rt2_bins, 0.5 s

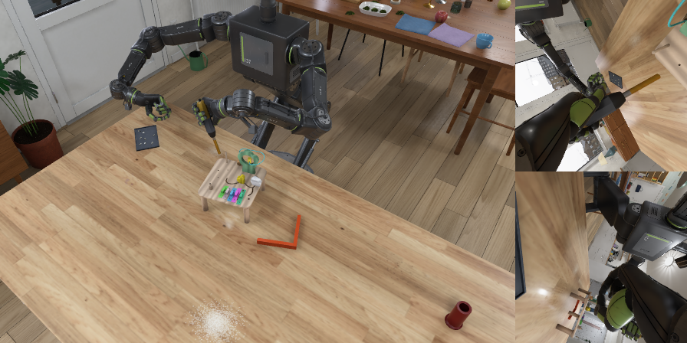R 469 -192 889, 32 87 -38, -94 34 0, 0, tips 18 40 106, 19 53 108, 6 43 69, -10 41 62, -22 40 56. L 570 94 1059, 71 -53 -46, 68 69 26, 0, tips 64 -97 78, 21 -38 82, 5 -30 64, -11 -29 61, -28 -39 69. Base. Camera 1253 895 1890, -55 -43 -71, -60 80 -2

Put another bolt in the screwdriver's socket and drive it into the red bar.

0 123 158 153 192 106 136 255 128 128 128 128 128 128 128 128 128 128 128 128 128 128 128 93 45 133 107 127 102 255 128 128 128 128 128 128 128 128 128 128 128 128 128 128 128 128 128 128
